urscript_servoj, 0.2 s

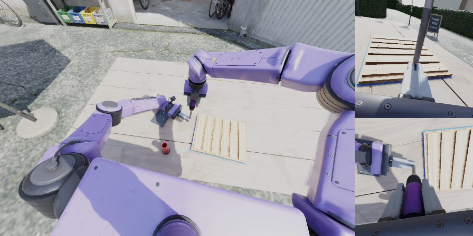R joints 123 5 56 87 106 78 37, 483 22 1002, 0 0 -100, 7 -100 0, 31. L joints 63 26 76 54 22 -90 83, 485 32 834, -34 -93 -12, -94 34 0, 2. Torso joints 768. Base. Camera 116 15 1467, 49 11 -86, 22 -97 0
servoj([2.1542, 0.0901, 0.9710, 1.5259, 1.8580, 1.3626, 0.6459]) # right
rq_move(172) # right
servoj([1.0976, 0.4613, 1.3340, 0.9475, 0.3775, -1.5683, 1.4434]) # left
rq_move(250) # left
set_torso([0.768])
set_base([0.000, 0.000, 0.0000])

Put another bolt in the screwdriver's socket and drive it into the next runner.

servoj([2.1467, 0.0895, 0.9668, 1.5331, 1.8519, 1.3474, 0.6593]) # right
rq_move(199) # right
servoj([1.0980, 0.4616, 1.3354, 0.9492, 0.3797, -1.5691, 1.4429]) # left
rq_move(255) # left
set_base([0.000, 0.000, -0.0001])
